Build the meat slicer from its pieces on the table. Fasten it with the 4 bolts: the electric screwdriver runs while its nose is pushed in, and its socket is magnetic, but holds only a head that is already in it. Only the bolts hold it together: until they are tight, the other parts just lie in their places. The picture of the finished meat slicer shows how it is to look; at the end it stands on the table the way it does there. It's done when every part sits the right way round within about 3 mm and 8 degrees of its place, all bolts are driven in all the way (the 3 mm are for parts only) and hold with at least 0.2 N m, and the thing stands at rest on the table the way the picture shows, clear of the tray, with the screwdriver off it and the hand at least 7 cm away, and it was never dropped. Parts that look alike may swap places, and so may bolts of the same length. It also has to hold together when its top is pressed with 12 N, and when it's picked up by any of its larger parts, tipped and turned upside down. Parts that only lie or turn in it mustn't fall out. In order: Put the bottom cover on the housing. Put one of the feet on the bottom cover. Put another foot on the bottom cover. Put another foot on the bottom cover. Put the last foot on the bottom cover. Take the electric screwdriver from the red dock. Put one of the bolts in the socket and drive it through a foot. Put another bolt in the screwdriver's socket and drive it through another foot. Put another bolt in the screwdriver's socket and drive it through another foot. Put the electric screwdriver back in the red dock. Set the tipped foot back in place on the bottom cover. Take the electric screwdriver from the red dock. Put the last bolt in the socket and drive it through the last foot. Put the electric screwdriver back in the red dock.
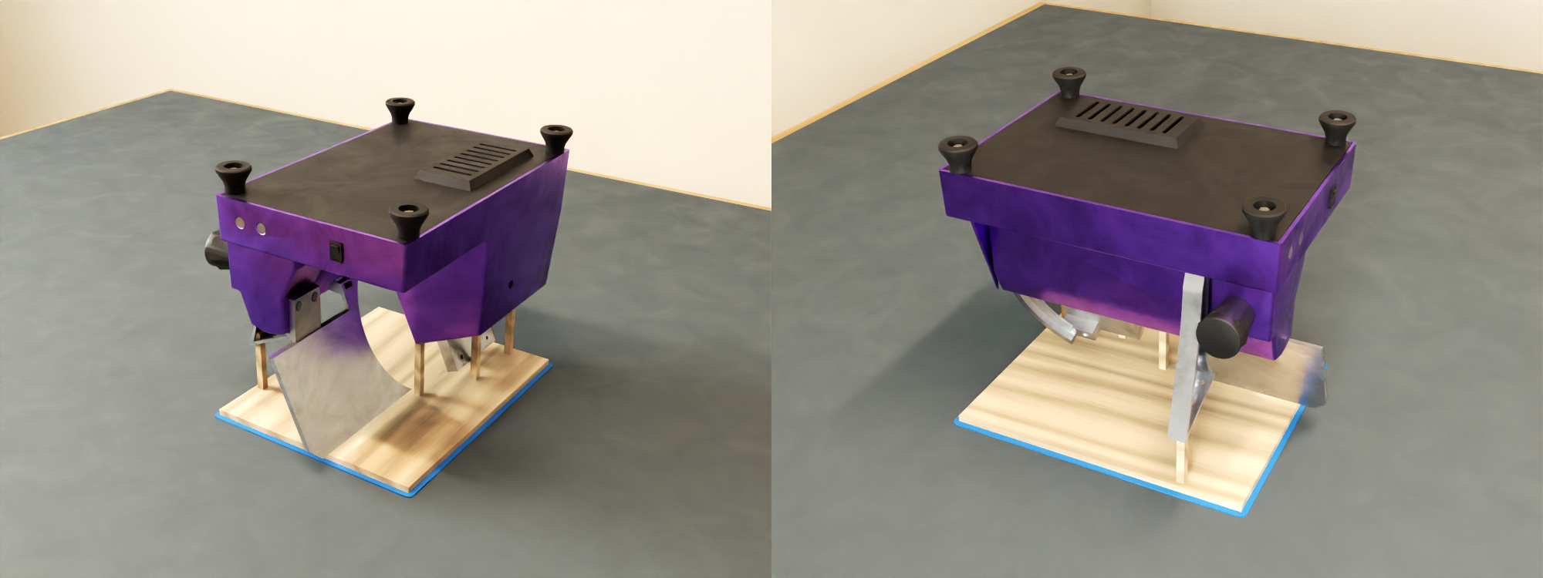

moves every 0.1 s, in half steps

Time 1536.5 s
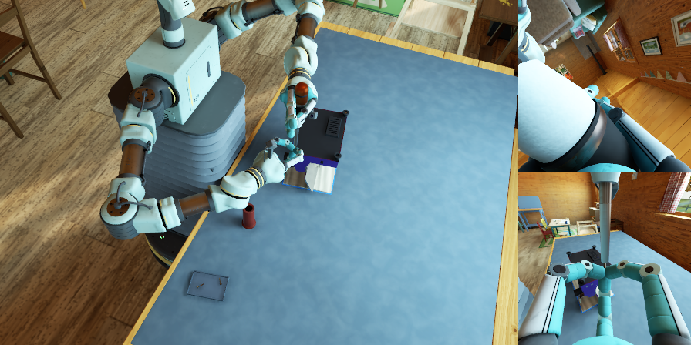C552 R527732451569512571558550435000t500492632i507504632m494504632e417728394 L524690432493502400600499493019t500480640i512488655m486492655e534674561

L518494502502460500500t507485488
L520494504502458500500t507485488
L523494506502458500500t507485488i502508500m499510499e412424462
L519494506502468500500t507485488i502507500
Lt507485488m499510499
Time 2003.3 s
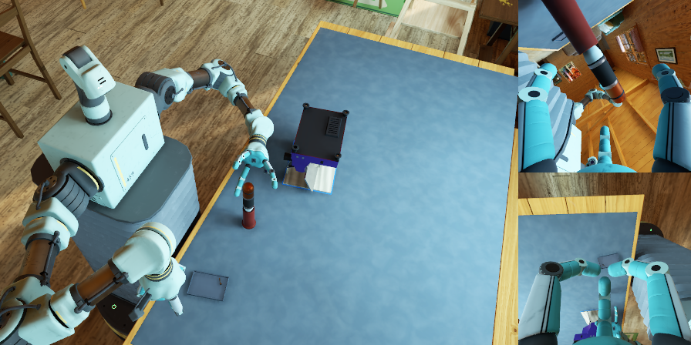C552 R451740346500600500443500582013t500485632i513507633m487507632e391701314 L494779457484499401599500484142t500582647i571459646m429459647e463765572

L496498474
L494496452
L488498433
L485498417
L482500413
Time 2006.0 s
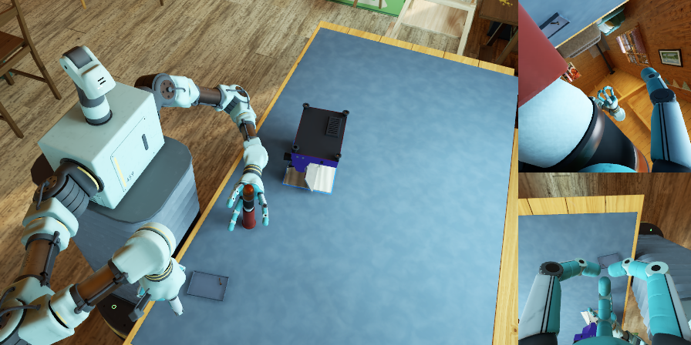C552 R451740346500600500443500582013t500485632i513507633m487507632e391701314 L490779424484500401599500484114t500556655i561464652m440466652e478777550

Lt500410486i452524506m547528506
Lt500425473i458521501
Lt500457477i475513499m518510499
Lt500477483i486508498m508504499
Lt500479484m505505499
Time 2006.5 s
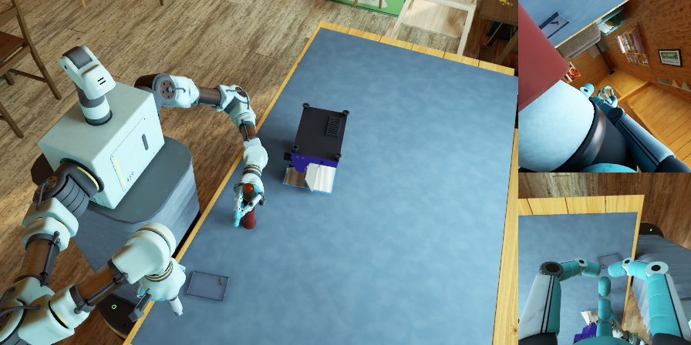C552 R451740346500600500443500582013t500485632i513507633m487507632e391701314 L490779424484499401599501484029t500483643i517482656m479485656e478777550

Lt500478483i493507498m505507499
Lt500476481i495508499m505509499
Lm505510499
L498498502t500469475i495509499m506511499
Lt500468474i493512498m506512498
Lt500466470i492513498m508514498
Li491514497m512517496
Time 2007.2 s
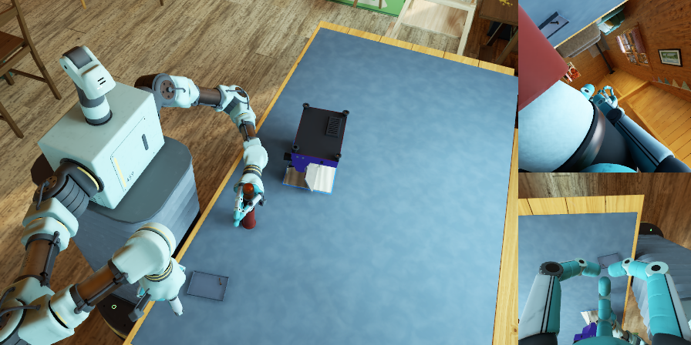C552 R451740346500600500443500582013t500485632i513507633m487507632e391701314 L490779424484499401599500484027t500486645i517482657m479485657e478777550

Lt500466470m510516497
Lt500469471i491514497m513518495
Lt500469471i491515496m513519495
Lt500466470i491515496m513520494
Li491515496
Lt500466469i492514496m511519494
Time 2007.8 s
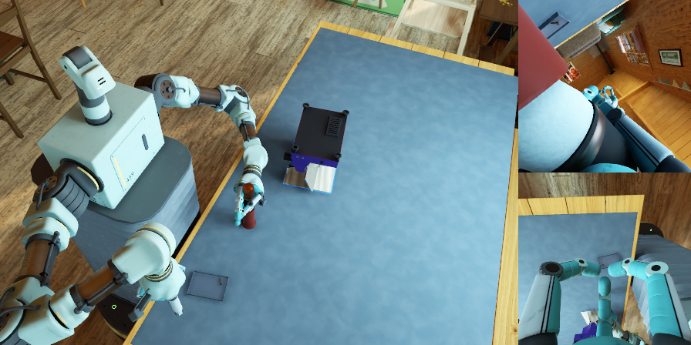C552 R451740346500600500443500582013t500485632i513507633m487507632e391701314 L490779424484499401599500484017t500486645i512486655m485490656e478777550

Lm509518495
Lt500466469i493514497m508518495
Lt500470471i493514496
Li494514497
Lt500466469
Lt500468470i494515497m509518495
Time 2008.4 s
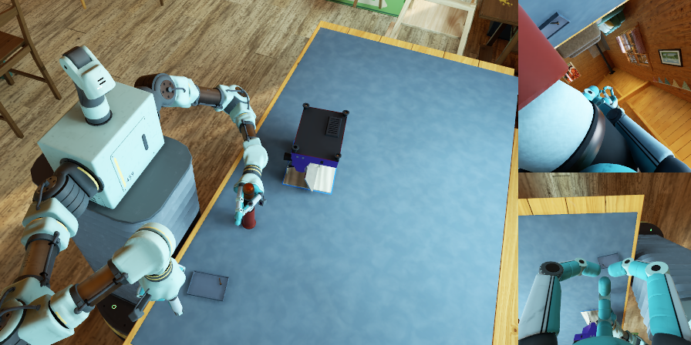C552 R451740346500600500443500582013t500485632i513507633m487507632e391701314 L490779424484499401599500484019t500483642i512487655m485491656e478777550

Li494515497m509519495
hold
Lt500465469i493516496m510519494
Lm510520494
Lm512521493
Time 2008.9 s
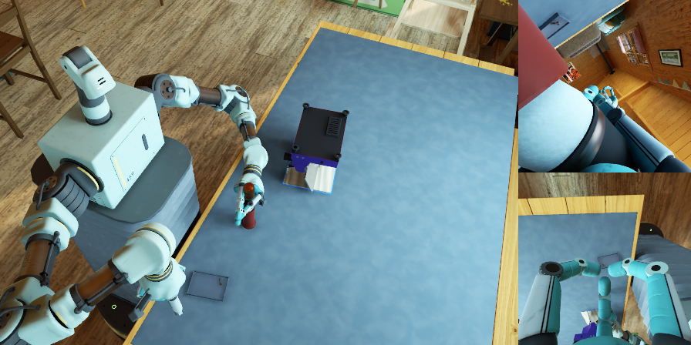C552 R451740346500600500443500582013t500485632i513507633m487507632e391701314 L490779424484500401599500484019t500488645i512487655m482489657e478777550

Lt500464468i494516496m512522493
Lt500464467m510521493
Lt500464467m511522493
Lt500466467m509521493
Li495516497m510521492
Lt500468469m508521493
Lt500467468i496516497m507521493
